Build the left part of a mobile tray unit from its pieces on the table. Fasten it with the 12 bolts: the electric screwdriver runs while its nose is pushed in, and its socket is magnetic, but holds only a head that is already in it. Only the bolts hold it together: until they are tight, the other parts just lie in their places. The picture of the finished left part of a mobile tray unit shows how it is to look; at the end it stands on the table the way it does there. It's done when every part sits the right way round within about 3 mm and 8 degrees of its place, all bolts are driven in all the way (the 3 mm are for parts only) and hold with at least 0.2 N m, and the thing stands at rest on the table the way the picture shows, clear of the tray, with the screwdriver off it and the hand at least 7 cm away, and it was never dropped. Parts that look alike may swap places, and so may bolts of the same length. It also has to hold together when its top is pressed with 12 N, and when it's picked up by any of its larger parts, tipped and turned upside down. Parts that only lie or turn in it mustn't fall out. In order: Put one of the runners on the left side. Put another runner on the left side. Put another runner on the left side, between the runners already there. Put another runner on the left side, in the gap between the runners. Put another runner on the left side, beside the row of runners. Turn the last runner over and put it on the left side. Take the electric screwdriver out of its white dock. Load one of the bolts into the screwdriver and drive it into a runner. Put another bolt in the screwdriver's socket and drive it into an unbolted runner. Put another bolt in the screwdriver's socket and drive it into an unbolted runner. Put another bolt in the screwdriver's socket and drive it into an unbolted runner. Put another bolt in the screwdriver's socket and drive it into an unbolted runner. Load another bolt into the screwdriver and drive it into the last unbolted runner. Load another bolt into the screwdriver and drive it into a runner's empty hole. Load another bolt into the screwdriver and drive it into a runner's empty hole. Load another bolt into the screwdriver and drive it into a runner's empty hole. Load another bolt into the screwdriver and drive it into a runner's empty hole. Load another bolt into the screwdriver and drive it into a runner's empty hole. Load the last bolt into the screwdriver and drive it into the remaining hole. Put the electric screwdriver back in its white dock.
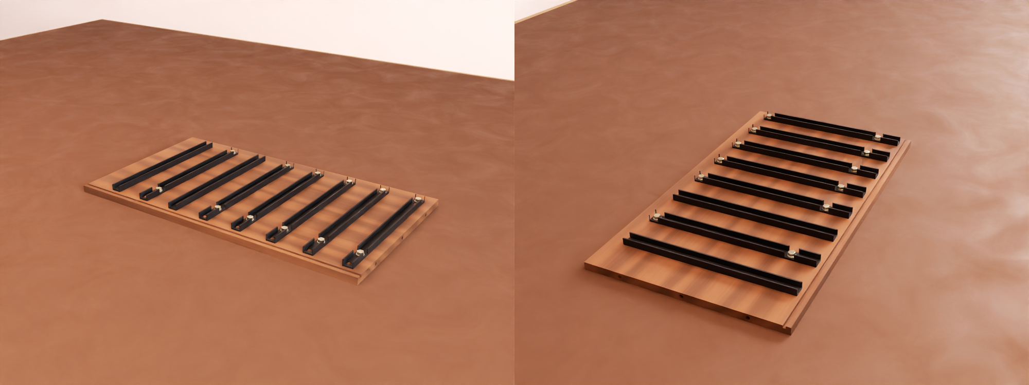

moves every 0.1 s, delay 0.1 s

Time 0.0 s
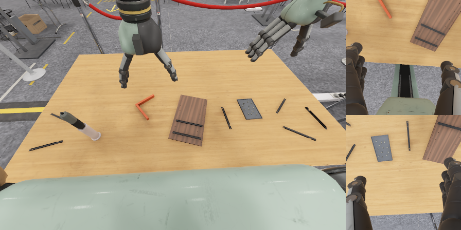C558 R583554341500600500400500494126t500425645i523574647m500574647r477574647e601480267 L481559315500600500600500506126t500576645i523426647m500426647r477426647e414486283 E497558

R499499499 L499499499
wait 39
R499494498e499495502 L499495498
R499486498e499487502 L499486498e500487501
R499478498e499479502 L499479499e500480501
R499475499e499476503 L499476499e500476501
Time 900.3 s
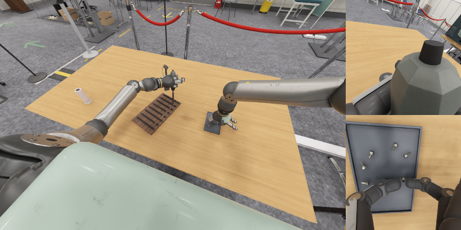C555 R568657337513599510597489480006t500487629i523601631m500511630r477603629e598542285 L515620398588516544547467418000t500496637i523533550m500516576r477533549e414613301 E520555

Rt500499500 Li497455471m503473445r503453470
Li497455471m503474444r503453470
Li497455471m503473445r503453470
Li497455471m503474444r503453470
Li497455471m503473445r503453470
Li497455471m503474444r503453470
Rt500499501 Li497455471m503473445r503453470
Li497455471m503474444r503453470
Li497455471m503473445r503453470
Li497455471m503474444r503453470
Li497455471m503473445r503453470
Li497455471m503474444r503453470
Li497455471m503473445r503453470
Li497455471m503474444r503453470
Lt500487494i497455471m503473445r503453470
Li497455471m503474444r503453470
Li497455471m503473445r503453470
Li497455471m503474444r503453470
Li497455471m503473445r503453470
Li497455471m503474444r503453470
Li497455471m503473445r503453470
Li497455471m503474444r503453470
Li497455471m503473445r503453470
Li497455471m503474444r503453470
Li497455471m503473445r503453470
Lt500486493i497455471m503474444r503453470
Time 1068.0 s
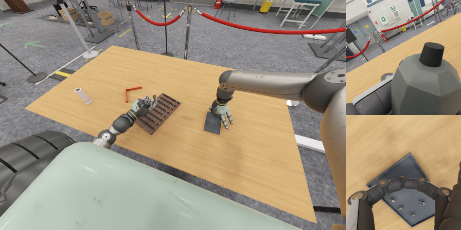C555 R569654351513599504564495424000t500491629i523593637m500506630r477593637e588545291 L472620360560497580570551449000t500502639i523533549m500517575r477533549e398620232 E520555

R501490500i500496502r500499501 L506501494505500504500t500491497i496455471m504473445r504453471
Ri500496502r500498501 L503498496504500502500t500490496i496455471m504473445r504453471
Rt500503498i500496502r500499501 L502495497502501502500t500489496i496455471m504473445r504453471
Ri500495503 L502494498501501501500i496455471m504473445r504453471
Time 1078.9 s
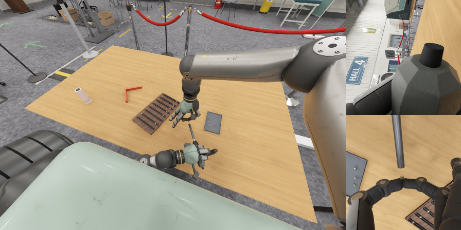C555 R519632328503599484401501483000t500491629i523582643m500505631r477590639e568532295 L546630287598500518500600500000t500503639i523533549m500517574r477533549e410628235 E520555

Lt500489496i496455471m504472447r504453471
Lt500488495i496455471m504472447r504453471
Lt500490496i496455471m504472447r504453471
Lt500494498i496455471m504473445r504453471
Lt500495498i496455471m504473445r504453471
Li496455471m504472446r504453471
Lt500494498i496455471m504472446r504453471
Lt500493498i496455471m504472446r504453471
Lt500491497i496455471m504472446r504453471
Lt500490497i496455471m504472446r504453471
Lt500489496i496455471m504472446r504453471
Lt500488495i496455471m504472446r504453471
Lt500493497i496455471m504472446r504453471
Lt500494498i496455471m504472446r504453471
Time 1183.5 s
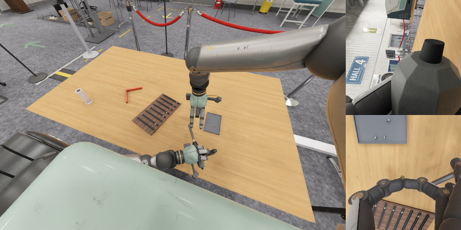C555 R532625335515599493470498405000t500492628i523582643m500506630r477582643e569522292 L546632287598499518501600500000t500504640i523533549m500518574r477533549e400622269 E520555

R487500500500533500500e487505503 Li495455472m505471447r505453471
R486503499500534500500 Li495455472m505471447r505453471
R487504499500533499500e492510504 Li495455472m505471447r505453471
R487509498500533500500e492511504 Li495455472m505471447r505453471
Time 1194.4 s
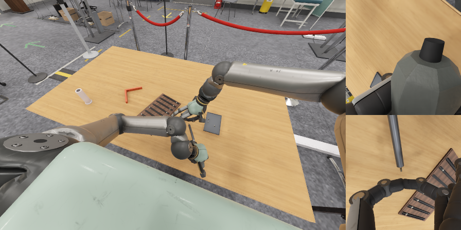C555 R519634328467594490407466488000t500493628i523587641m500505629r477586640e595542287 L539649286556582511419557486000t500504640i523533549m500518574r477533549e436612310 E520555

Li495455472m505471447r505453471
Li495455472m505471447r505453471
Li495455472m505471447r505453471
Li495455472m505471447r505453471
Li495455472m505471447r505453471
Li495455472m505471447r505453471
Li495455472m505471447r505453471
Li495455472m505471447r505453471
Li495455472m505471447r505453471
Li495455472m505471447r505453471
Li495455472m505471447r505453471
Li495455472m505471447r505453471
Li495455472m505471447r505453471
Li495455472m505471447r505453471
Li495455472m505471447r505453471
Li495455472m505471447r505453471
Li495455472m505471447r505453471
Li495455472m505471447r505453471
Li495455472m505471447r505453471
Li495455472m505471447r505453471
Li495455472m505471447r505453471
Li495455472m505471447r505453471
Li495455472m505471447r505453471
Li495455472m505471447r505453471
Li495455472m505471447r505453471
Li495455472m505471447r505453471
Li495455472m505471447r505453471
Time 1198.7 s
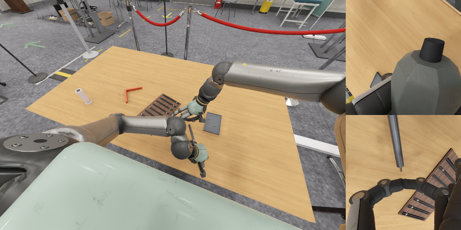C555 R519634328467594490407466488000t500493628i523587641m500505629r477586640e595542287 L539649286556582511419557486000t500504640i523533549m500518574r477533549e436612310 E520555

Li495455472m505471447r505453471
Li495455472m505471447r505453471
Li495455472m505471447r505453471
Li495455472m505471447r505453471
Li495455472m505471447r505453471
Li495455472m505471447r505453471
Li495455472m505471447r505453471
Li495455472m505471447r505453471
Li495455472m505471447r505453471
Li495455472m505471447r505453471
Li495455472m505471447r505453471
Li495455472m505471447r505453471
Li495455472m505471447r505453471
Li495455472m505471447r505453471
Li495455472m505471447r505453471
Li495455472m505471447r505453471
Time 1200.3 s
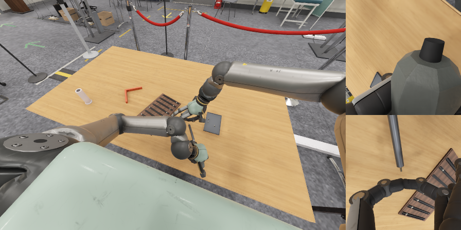C555 R519634328467594490407466488000t500493628i523587641m500505629r477586640e595542287 L539649286556582511419557486000t500504640i523533549m500518574r477533549e436612310 E520555

Li495455472m505471447r505453471
Li495455472m505471447r505453471
Li495455472m505471447r505453471
Li495455472m505471447r505453471
Li495455472m505471447r505453471
Li495455472m505471447r505453471
Li495455472m505471447r505453471
Li495455472m505471447r505453471
Li495455472m505471447r505453471
Li495455472m505471447r505453471
R500499500 Li495455472m505471447r505453471
R500499504 Li495455472m505471447r505453471
R499499511r500501500 Li495455472m505471447r505453471
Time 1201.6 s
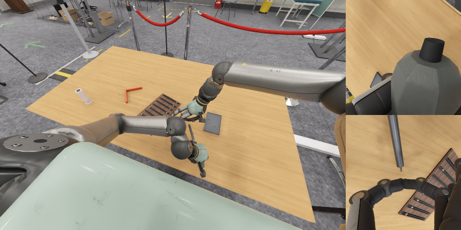C555 R519634329467594490407466488000t500493628i523587641m500505629r477586640e595542288 L539649286556582511419557486000t500504640i523533549m500518574r477533549e436612310 E520555

R500500521500498500500t500499500i500504497m500500499r500505498 Li495455472m505471447r505453471
R501500530501495499500t500497501i500511492m500504501r500509494 Li495455472m505471447r505453471
R506502536502490497500t500495501i500514490m500506501r500513491e461491514 Li495455472m505471447r505453471
R511503538503485495500i500512491r500512491 Li495455472m505471447r505453471
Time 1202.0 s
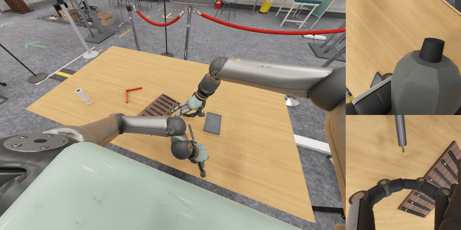C555 R519634338468594489407466485000t500492628i523590638m500506629r477591638e588542291 L539649286556582511419557486000t500504640i523533549m500518574r477533549e436612310 E520555

R517504535504479494500 Li495455472m505471447r505453471
R523504529505475493500t500498500 Li495455472m505471447r505453471
R527506520506473492500 Li495455472m505471447r505453471
R530509511506471492500 L500498499500500500500i495455472m505471447r505453471
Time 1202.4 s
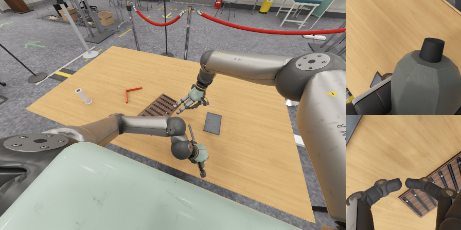C555 R525636351477596485412473461005t500488629i523602630m500510630r477602630e568539295 L540649285556582511419557486000t500504640i523533549m500518574r477533549e437612310 E520555

R531512501506470492500e490504501 L501494503498498498500i495455472m505471447r505453471e493494507
R532514493506470491500e505506500 L501489508495495496500i495455472m505471447r505453471
R531516484505472491500e521503498 L502481517491490492500i495455472m505471447r505453471e475493502
R529516476504474492500e530499495 L502473525487486488500i495455472m505471447r505453471
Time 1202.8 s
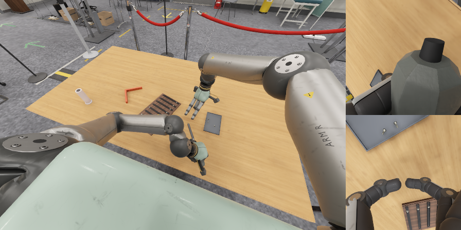C555 R540642355497599488439489422006t500487629i523602629m500511630r477602629e564540296 L540647287559580510422560481000t500504640i523533549m500518574r477533549e433611311 E520555

R523515473504479494500 L498466536484483485500i495455472m505471447r505453471
R518514474503483495500 L495460546481480482500i495455472m505471447r505453471
R513514478502489497500e520504496 L489457553480479481500i495455472m505471447r505453471e447482487
R507513485501494498500e516513498 L484459556481479481500i495455472m505471447r505453471
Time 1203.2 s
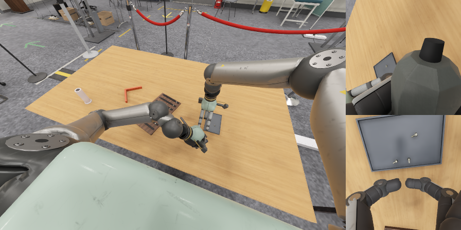C555 R551648345510599495468499405006t500487629i523602629m500511630r477602629e576536293 L539631303573568509445566448000t500504640i523533549m500518574r477533549e416606310 E520555

R504511492 L480463560481479481500i495455472m505471447r505453471
R502508496 L476468563481479481500i495455472m505471447r505453471
L470472569481479481500i495455472m505471447r505453471
R501500499 L466476571481479481500i495455472m505471447r505453471
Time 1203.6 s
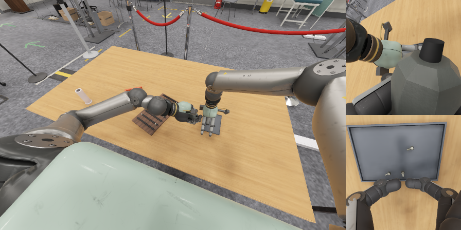C555 R553654341512599496473500404006t500487629i523602629m500511630r477602629e581541293 L531616330586548517485556418000t500504640i523533549m500518574r477533549e397599303 E520555

L460481572481478481500i495455472m505471447r505453471e476488485
L455486571481478481500i495455472m505471447r505453471
L449494568481479482500i495455472m505471447r505453471
L444500567480479482500i495455472m505471447r505453471
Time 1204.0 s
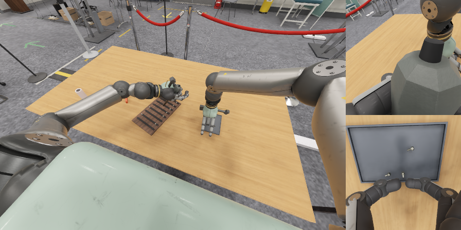C555 R554654341512599496473500404006t500487629i523602629m500511630r477602629e581541293 L514608361589530534526528407000t500504640i523533549m500518574r477533549e386594296 E520555

L441505565481478482500i495455472m505471447r505453471
L441509563482479482500i495455472m505471447r505453471e500508492
L446515555483481484500i495455472m505471447r505453471
L456518543486484488500i495455472m505471447r505453471
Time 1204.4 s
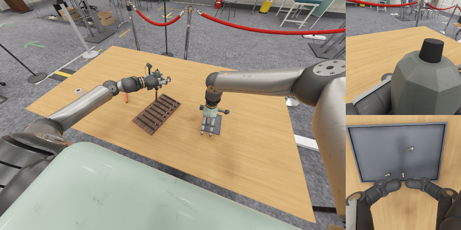C555 R554654341512599496473500404006t500487629i523602629m500511630r477602629e581541293 L488609391582518554556490418000t500504640i523533549m500518574r477533549e383595290 E520555

L469520527490489492500i495455472m505471447r505453471
L482518514494493495500i495455472m505471447r505453471
L493513505i495455472m505471447r505453471
L499507500i495455472m505471447r505453471
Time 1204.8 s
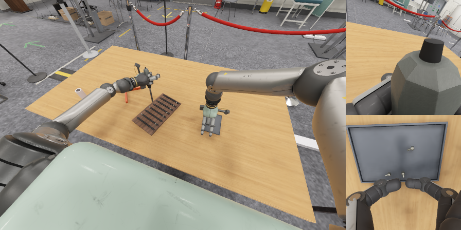C555 R554654341512599496473500404006t500487629i523602629m500511630r477602629e581541293 L473618405575515564566468431000t500504640i523533549m500518574r477533549e386600289 E520555

Li495455472m505471447r505453471
L501500498499499501500i495455472m505471447r505453471
Li495455472m505471447r505453471
L501498498i495455472m505471447r505453471
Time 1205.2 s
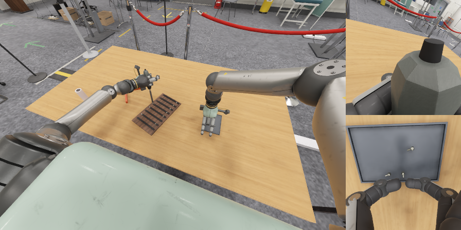C555 R554654341512599496473500404006t500487629i523602629m500511630r477602629e581541293 L472620406574515565566468432000t500504640i523533549m500518574r477533549e387601289 E520555

Li495455472m505471447r505453471
Li495455472m505471447r505453471
Li495455472m505471447r505453471
Li495455472m505471447r505453471
Li495455472m505471447r505453471
Li495455472m505471447r505453471
Li495455472m505471447r505453471
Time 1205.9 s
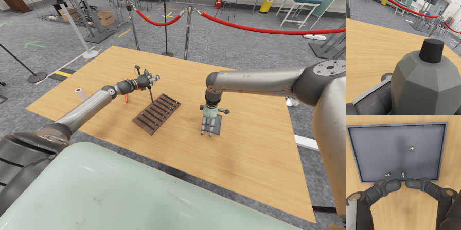C555 R554654341512599496473500404006t500487629i523602629m500511630r477602629e581541293 L472620405574516566567468433000t500504640i523533549m500518574r477533549e387601288 E520555

Li495455472m505471447r505453471
Li495455472m505471447r505453471
Li495455472m505471447r505453471
Li495455472m505471447r505453471
Li495455472m505471447r505453471
Li495455472m505471447r505453471
Li495455472m505471447r505453471
Li495455472m505471447r505453471
Li495455472m505471447r505453471
Li495455472m505471447r505453471
Li495455472m505471447r505453471
Li495455472m505471447r505453471
Li495455472m505471447r505453471
Li495455472m505471447r505453471
Li495455472m505471447r505453471
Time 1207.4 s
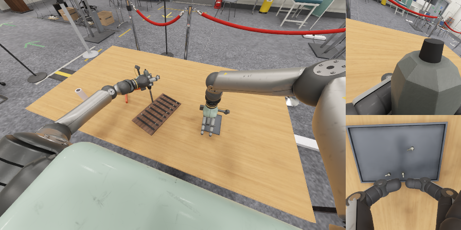C555 R554654341512599496473500404006t500487629i523602629m500511630r477602629e581541293 L472620405574516566567468433000t500504640i523533549m500518574r477533549e387601288 E520555

Li495455472m505471447r505453471
Li495455472m505471447r505453471
Li495455472m505471447r505453471
Li495455472m505471447r505453471
Li495455472m505471447r505453471
Li495455472m505471447r505453471
Li495455472m505471447r505453471
Li495455472m505471447r505453471
Li495455472m505471447r505453471
Li495455472m505471447r505453471
Li495455472m505471447r505453471
Li495455472m505471447r505453471
Li495455472m505471447r505453471
Li495455472m505471447r505453471
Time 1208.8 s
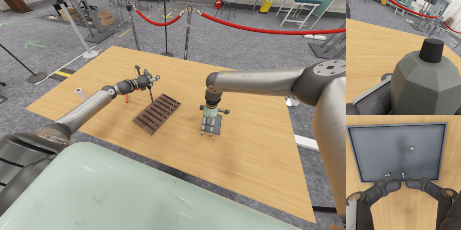C555 R554654341512599496473500404006t500487629i523602629m500511630r477602629e581541293 L472620405574516566567468433000t500504640i523533549m500518574r477533549e387601288 E520555

Li495455472m505471447r505453471
Li495455472m505471447r505453471
Li495455472m505471447r505453471
Li495455472m505471447r505453471
Li495455472m505471447r505453471
Li495455472m505471447r505453471
Li495455472m505471447r505453471
R501500498 Li495455472m505471447r505453471
R501502498 Li495455472m505471447r505453471
